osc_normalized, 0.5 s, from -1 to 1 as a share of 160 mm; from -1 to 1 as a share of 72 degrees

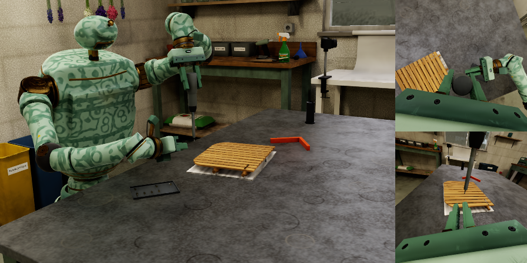R 610 6 886, -9 97 -24, 92 17 36, 9. L 619 59 1082, 40 -15 -91, -35 -94 0, 34. Base. Camera 1631 -921 1314, -69 68 -26, 71 71 -4

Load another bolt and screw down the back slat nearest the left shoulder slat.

[-0.047, -0.190, -0.132, -0.166, -0.616, 0.268, 0.83, 0.230, 0.507, -0.144, 0.000, 0.001, 0.080, 0.56, 0.000, 0.000, 0.000]
